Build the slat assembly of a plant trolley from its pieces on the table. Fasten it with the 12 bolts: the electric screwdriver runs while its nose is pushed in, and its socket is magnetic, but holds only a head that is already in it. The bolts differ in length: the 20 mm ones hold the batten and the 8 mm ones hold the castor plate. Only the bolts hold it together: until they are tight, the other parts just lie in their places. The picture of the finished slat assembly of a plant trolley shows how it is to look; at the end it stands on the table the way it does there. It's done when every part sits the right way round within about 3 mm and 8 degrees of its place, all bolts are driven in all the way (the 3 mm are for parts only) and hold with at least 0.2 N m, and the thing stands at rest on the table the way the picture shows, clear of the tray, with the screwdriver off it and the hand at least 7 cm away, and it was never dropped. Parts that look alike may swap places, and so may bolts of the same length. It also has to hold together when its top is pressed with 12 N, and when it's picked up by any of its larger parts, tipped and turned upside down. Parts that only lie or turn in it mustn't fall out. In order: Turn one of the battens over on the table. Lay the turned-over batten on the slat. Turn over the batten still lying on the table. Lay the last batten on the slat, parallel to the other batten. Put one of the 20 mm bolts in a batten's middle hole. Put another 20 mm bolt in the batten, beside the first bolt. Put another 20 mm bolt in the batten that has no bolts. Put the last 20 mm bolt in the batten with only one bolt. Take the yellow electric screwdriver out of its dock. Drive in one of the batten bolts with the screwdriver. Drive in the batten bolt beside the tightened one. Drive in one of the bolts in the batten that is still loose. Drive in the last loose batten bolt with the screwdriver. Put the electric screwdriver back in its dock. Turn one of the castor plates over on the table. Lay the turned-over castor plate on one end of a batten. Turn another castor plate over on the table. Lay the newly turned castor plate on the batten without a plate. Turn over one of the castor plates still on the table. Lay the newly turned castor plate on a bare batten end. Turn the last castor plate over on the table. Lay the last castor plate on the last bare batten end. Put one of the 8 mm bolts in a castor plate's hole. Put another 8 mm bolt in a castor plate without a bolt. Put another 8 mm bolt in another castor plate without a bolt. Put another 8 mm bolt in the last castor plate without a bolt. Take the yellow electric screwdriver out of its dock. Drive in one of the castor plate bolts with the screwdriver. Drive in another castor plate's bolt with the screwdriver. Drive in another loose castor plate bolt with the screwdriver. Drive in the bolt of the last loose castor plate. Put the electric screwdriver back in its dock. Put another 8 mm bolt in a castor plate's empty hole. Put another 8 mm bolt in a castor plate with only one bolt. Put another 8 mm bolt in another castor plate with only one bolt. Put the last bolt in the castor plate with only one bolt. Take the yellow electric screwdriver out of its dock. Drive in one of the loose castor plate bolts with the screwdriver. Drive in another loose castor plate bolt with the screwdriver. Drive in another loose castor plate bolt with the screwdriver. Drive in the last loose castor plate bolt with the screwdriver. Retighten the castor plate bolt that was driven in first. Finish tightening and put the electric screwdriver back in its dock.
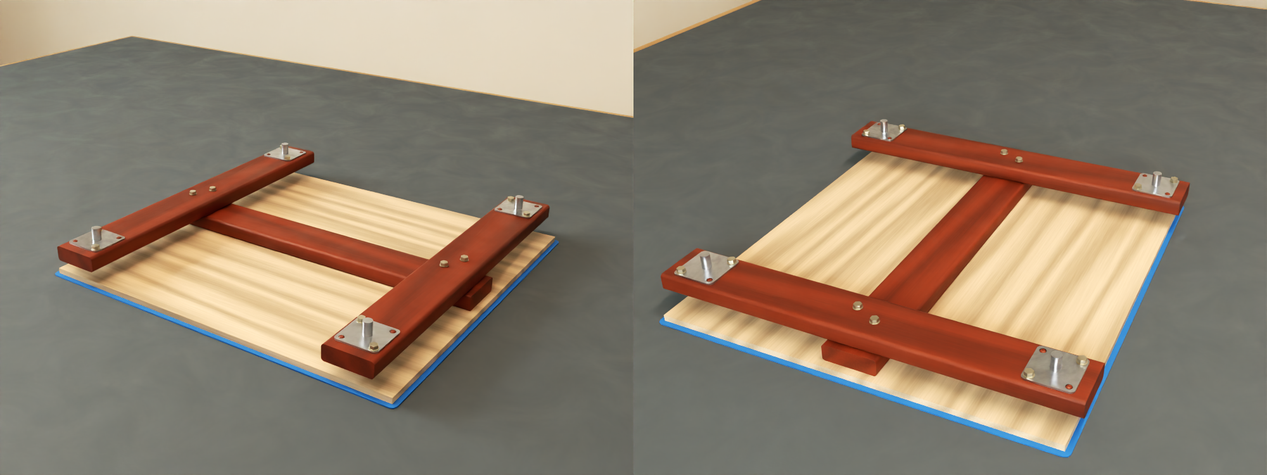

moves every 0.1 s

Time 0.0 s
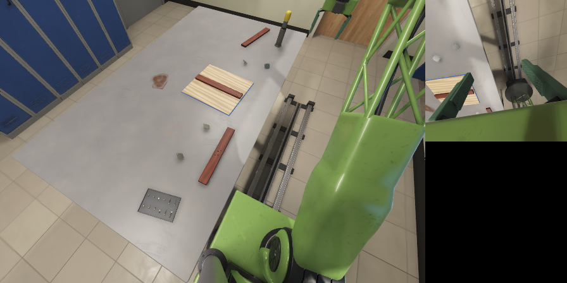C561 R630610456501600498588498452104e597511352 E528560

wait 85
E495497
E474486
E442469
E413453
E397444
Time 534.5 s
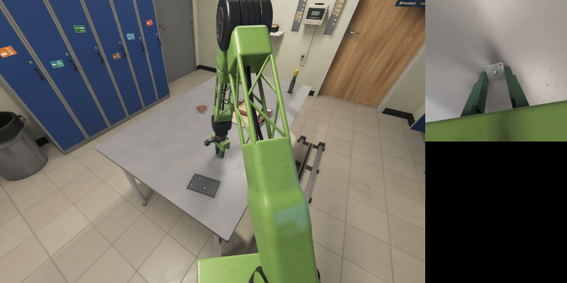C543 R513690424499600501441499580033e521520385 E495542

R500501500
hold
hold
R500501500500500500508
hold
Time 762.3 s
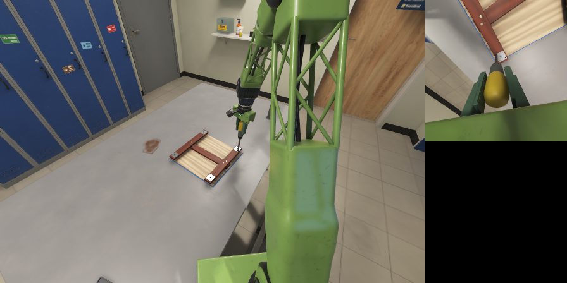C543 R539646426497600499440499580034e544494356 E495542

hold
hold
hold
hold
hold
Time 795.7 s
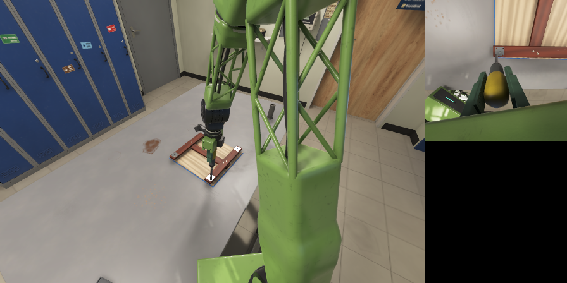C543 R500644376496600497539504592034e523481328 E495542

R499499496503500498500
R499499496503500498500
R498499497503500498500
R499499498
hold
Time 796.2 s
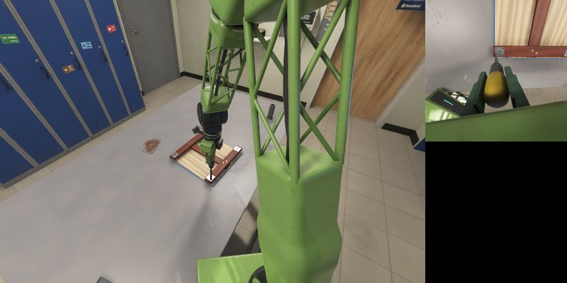C543 R499644374498600502539499592034e522480325 E495542

hold
hold
hold
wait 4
R501501500
R501503500
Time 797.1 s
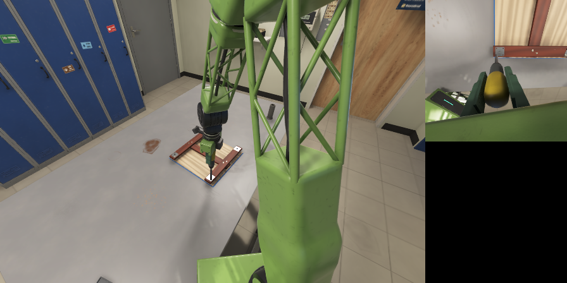C543 R499644374498600502539499592034e522480325 E495542

R501504500
hold
hold
R501503500
hold
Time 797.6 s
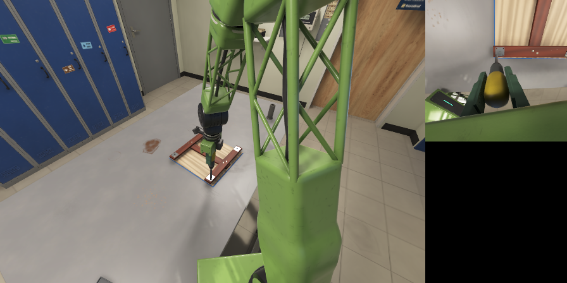C543 R499645374497600502539499592034e522480326 E495542

hold
R500503500
hold
hold
R501503500
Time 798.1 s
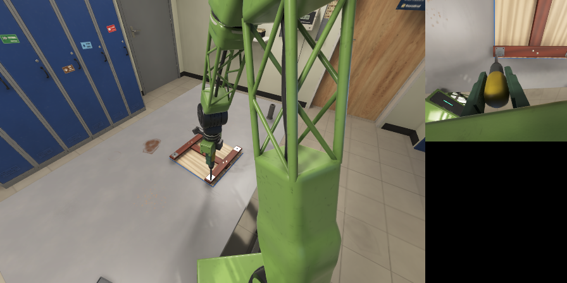C543 R499645374498600502539499592034e522480326 E495542

hold
hold
R500503500
hold
hold
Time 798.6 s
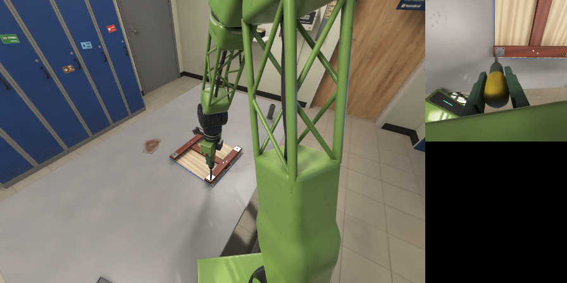C543 R499646374498600502539499592034e522480326 E495542

R501503500
hold
R500504500
hold
hold
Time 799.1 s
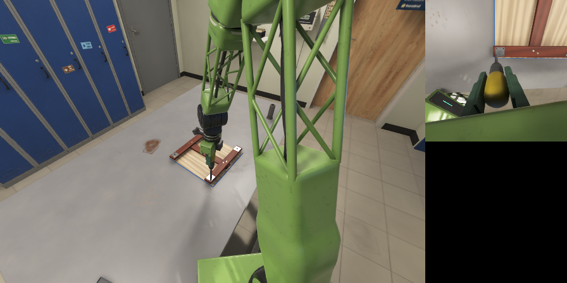C543 R499646374498600502539499592034e521481327 E495542

hold
hold
hold
hold
hold
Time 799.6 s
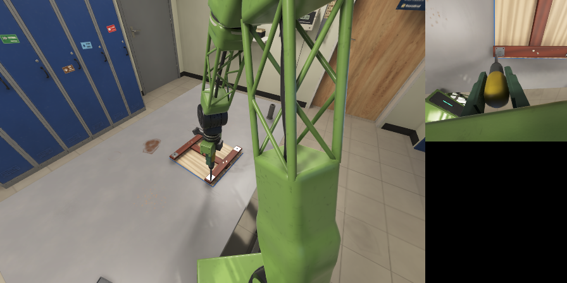C543 R499646374498600502538499592034e521481327 E495542

hold
hold
hold
hold
hold
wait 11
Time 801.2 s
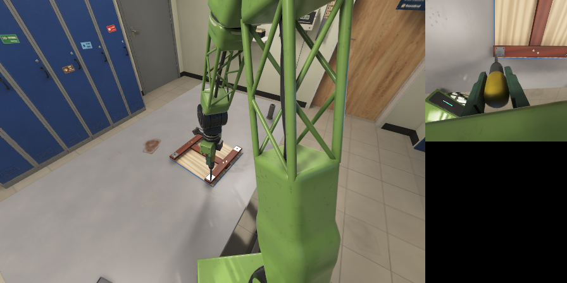C543 R499646374498600502539499592034e521481327 E495542

hold
hold
hold
hold
hold
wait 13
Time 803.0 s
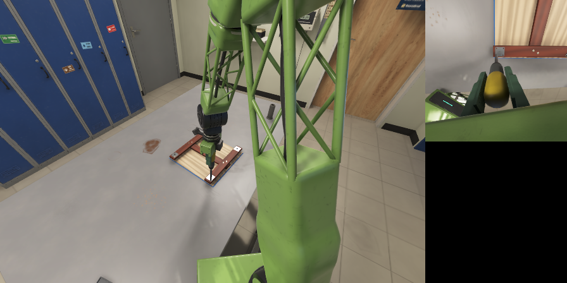C543 R499646374498600502539499592034e521481327 E495542

hold
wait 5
R500501501
R500499500
R500497500
R499495500
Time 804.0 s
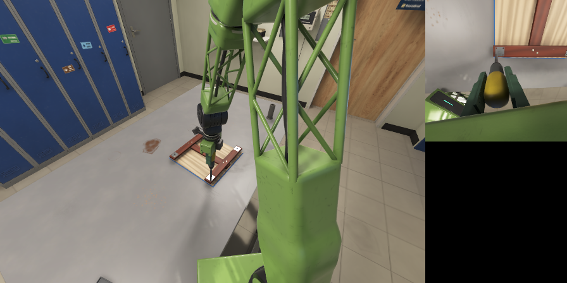C543 R499645374498600502539499592034e522480326 E495542

R499489501
R499481500
R500479499
R499481500
R500486500
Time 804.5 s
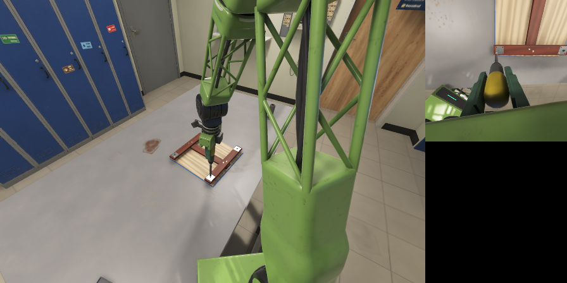C543 R499637374498600502539499592034e525477317 E495542

R500494500
hold
hold
hold
hold
B495503507
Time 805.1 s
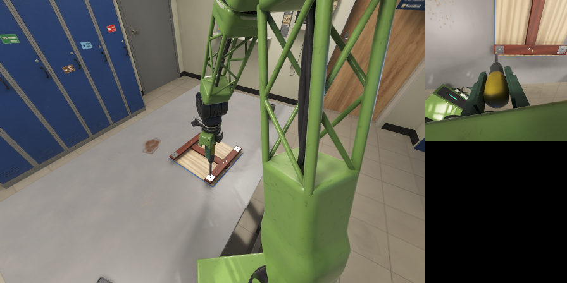C543 R499635374498600502539499592034e525476316 E495542

B484512523
B474521540
B469526548
B472525544
B481518531
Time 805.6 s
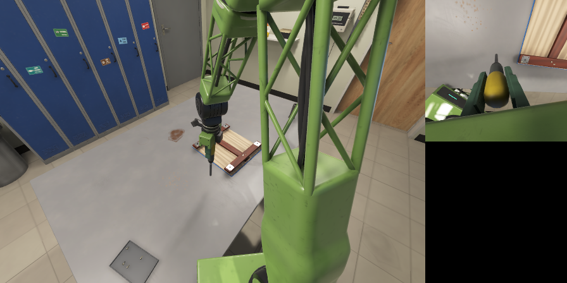C543 R499635374499600502539499592034e526476316 E495542

hold
R502500501
hold
hold
hold
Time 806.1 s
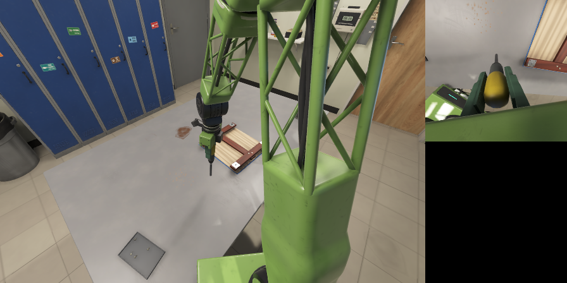C543 R499635374498600502539499592034e526476316 E495542

hold
hold
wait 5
R500499502
R498498508
R496497517500501500500
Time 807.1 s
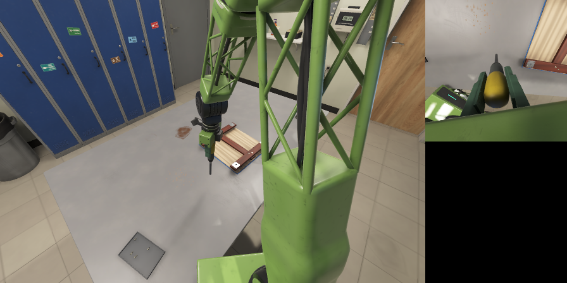C543 R499635377498600502539499592034e525477317 E495542

R494497528500502500500
R493498536500503500500
R493500541500503500500
R493500544501503500500
R493501545501504500500
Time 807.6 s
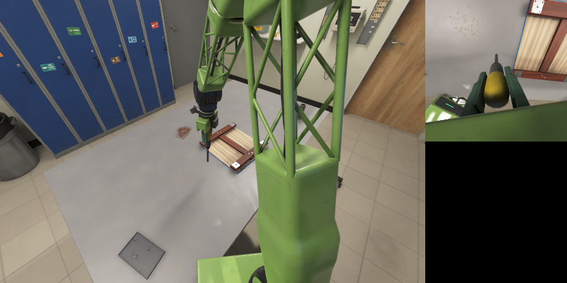C543 R495634398499600502544499590034e523482329 E495542

R492503546500504500500
R491503546500503500500
R490504545501503500500
R491505543501503500500
R492507542501503500500
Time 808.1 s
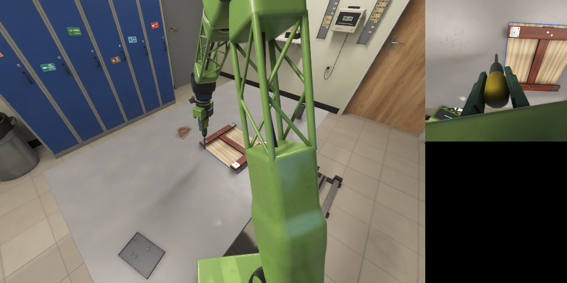C543 R490637423499600502550499587034e518491346 E495542

R493508539501503501500
R494508534500503501500
R496506526500502500500
R497504517
R499501507
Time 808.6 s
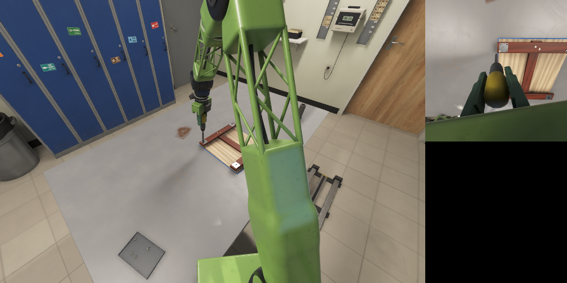C543 R487641438499600502553499585034e516499358 E495542

hold
hold
hold
hold
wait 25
R499498500501500499500
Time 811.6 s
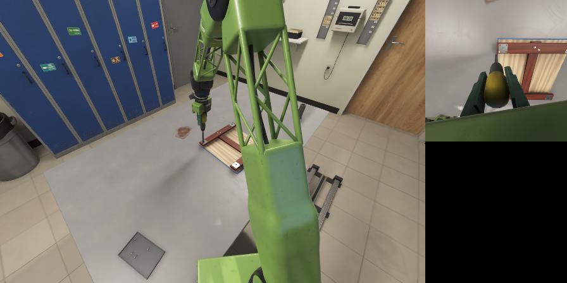C543 R487641438499600502553499585034e516499358 E495542

R498494499503501497500
R496491498505500494500
R493493498508500490500
R492499499510500489500
R493505499508500491500
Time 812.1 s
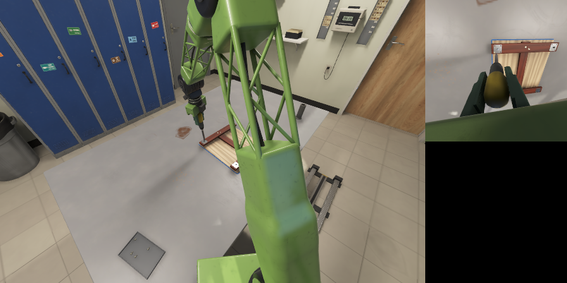C543 R484639437513598516552480583034e510497353 E495542

R496506499505500494500
R497504500502500497500
hold
hold
hold
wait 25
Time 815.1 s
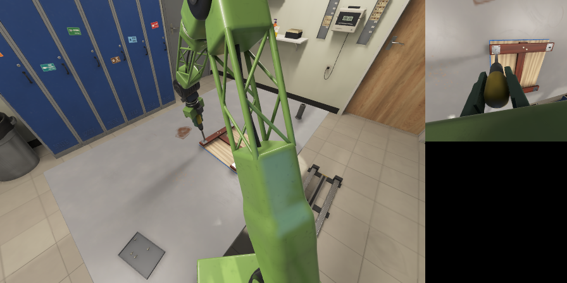C543 R483641437517597518551475583034e507498353 E495542

R497501497
R493504494501500499500
R492505494
R494504496
R498504499
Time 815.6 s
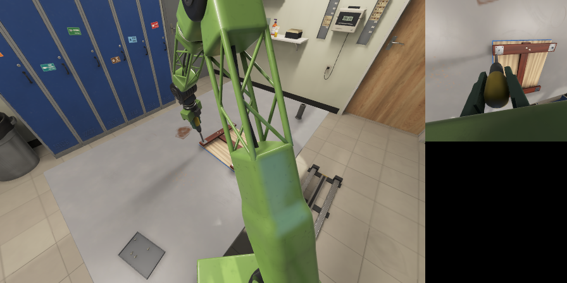C543 R481642435518596519550474582034e505498353 E495542

R500505501
R501503501
hold
hold
hold
hold
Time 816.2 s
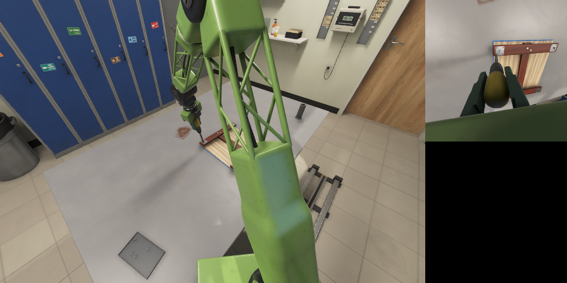C543 R480644435518596519551474582034e504499354 E495542

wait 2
R500500500
R501501500
R501501501
R501501501
R501501500
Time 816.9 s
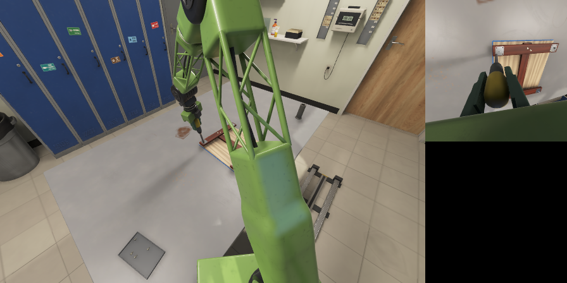C543 R481645435518596519551474582034e504499354 E495542

R500501500
R500501500
R500501500
R501501500
hold
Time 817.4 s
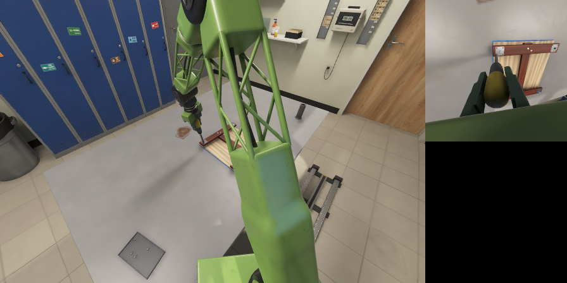C543 R481646436518597519551474582034e504500355 E495542

R501502501
hold
hold
R500502500
hold
hold
